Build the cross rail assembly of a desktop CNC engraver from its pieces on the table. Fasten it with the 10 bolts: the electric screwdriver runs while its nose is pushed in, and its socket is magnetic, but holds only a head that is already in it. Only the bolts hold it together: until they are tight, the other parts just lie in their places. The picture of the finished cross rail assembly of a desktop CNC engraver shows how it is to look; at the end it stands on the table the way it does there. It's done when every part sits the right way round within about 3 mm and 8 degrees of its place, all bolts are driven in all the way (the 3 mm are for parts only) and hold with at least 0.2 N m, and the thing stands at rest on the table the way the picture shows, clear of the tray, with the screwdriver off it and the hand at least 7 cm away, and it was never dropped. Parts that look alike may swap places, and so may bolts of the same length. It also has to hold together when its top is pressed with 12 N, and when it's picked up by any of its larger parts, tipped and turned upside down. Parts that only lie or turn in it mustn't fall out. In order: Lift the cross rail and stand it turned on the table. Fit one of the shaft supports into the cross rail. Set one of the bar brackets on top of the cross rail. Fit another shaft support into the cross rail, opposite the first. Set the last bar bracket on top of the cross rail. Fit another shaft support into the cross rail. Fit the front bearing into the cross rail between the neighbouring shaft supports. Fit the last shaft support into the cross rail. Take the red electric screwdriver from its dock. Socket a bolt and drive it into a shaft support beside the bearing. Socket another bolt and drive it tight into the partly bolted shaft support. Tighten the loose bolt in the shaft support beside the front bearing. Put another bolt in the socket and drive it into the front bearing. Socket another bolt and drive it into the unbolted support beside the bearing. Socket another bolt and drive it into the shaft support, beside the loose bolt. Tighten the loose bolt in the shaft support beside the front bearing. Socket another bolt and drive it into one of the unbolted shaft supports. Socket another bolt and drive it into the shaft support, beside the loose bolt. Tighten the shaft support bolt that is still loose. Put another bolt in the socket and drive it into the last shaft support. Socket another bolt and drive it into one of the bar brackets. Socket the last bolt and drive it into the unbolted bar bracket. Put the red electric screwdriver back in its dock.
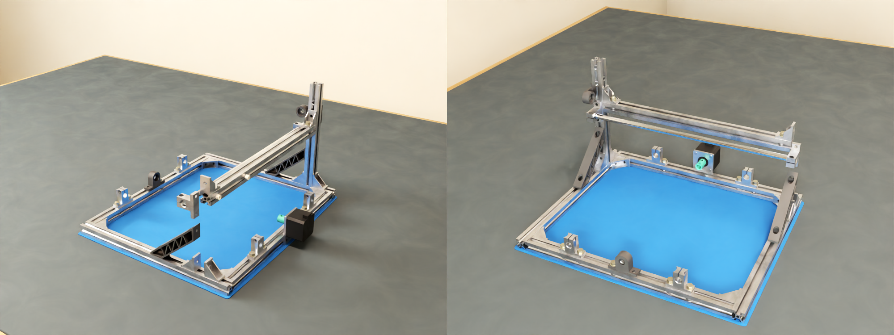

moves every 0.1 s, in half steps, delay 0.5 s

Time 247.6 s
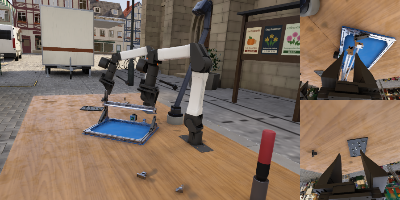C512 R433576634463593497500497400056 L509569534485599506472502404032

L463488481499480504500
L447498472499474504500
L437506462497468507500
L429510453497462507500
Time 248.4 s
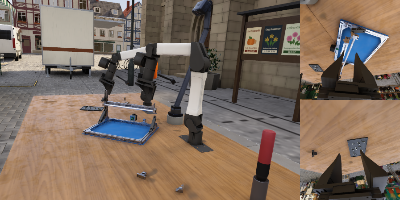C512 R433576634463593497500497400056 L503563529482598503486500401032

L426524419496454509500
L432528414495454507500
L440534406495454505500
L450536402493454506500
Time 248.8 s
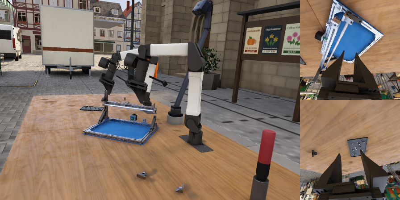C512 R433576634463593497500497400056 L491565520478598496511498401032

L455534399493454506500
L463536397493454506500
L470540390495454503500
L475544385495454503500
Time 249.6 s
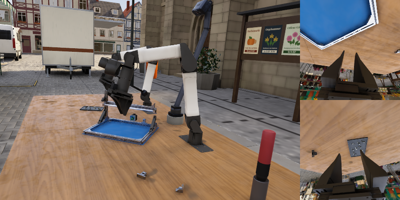C512 R433576634463593497500497400056 L473574489477595478560496420032

L512540377495454503500
L520542378494454501500
L528546376494454501500
L536548376492454502500
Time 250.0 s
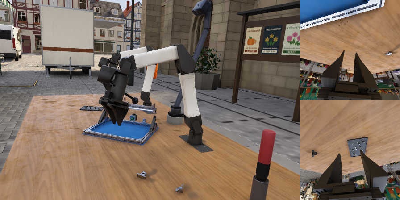C512 R433576634463593497500497400056 L470580469481593469579496439032

L545544379492454502500
L552542383492454502500
L558544384492454502500
L563546387494456501500
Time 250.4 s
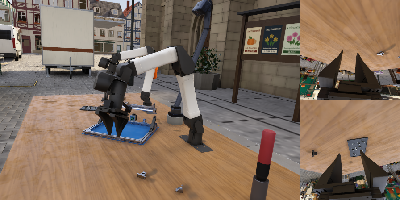C512 R433576634463593497500497400056 L472585449487591462592497462040

L568548390494458501500
L568544401494460499500
L561536420494466499500
L549528441496474499500
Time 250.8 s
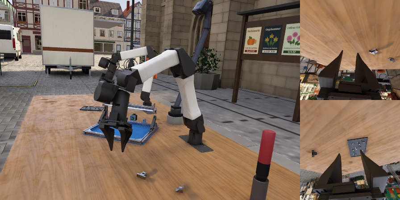C512 R433576634463593497500497400056 L479591429496589455599498487040

L531520463
L519516482
hold
hold
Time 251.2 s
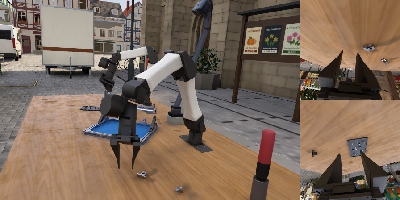C512 R433576634463593497500497400056 L489597412505587451599499510040

hold
hold
hold
hold
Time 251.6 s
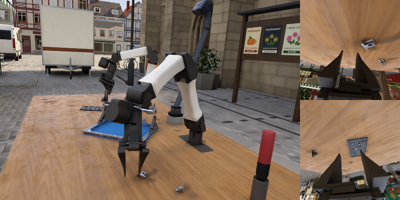C512 R433576634463593497500497400056 L493598407508587451599500516040

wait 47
L504510497
L502500500500500500500
L500490498499504504488
L502486498495510507500
L502484498491518508500
L506478501487528509500
L509476506486536511500
L516478519486540509500
L524484530487544507500
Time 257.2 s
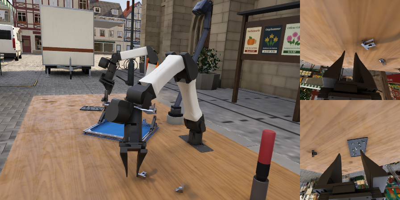C512 R433576634463593497500497400056 L492598407506587450599501513028

L530490539486546503500
L533494542486546501500
L534496546486544501500
L534500548486542501500
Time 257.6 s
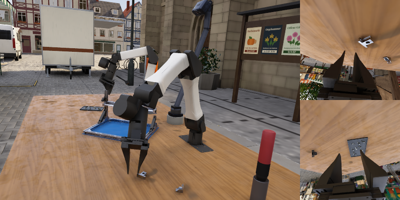C512 R433576634463593497500497400056 L494595409492583445600506494028

L531500543486536501500
L525500534486528501500
L516500519490518500500
L510500510
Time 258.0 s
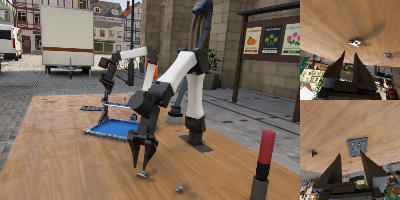C512 R433576634463593497500497400056 L499595416476579443594505467028

L507500503
hold
hold
hold
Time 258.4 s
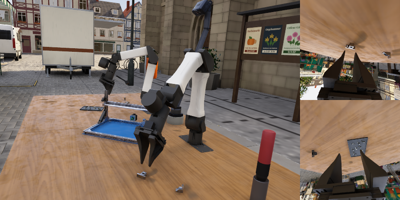C512 R433576634463593497500497400056 L503595422466575443587502451028

hold
hold
hold
hold
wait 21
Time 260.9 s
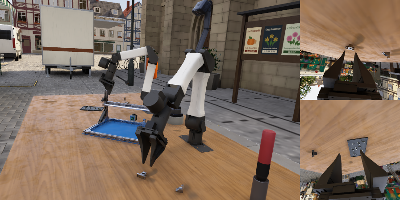C512 R433576634463593497500497400056 L503595422466575443586501450028

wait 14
L500498498
L495500497
L492504491
L493510485
L490516480
L489520478
L487518476
L487514474
L487510476
L490506482
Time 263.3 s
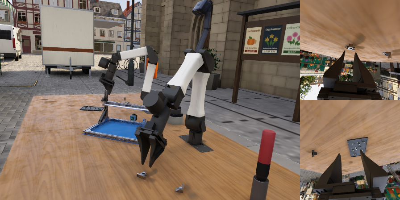C512 R433576634463593497500497400056 L503596421466575443586501450028

L491504487
hold
hold
hold
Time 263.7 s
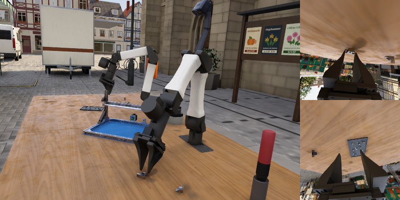C512 R433576634463593497500497400056 L501600419466575443586501450028

L494496491498500502472
hold
hold
hold
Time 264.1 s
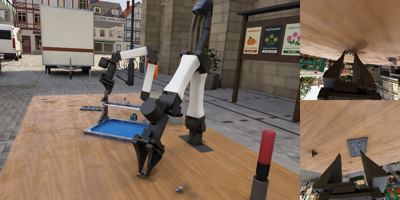C512 R433576634463593497500497400056 L501601418466575443586501450028

hold
hold
hold
hold
hold
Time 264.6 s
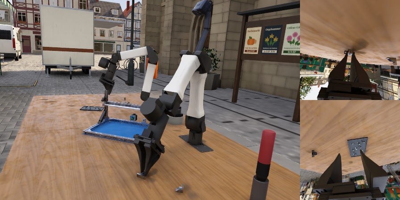C512 R433576634463593497500497400056 L501601418466575443586501450012

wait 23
L494496493
L495492495
L496486499
L492478500
L488468502501500504500
L480462504504500507500
L473460508508500509500
L464470513515498511500
L458478523523496512500
L449484533529492512500
L444488538535490511500
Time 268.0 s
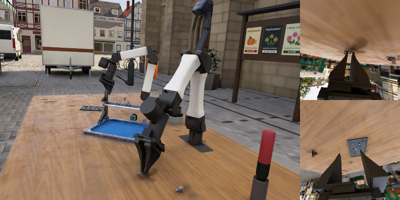C512 R433576634463593497500497400056 L500599419466576444587502450012

L446492544541488510500
L448496547544488507500
L449496551546488505500
L452498555546488503500
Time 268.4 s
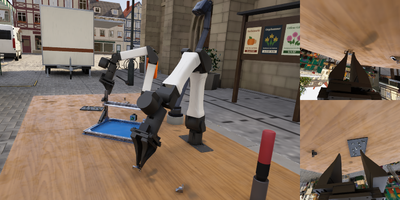C512 R433576634463593497500497400056 L495595422462579452587513453012

L459498559545492499500
L466500566544494497500
L472502573544498495500
L477504578545500493500
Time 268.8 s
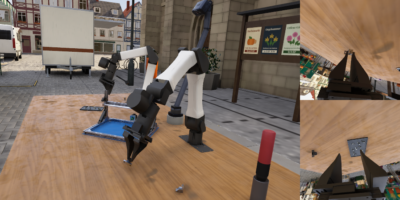C512 R433576634463593497500497400056 L486594430461587470590528465012

L482506581547500492500
L485504578547498490500
L486500574545496489500
L487494568544496487500
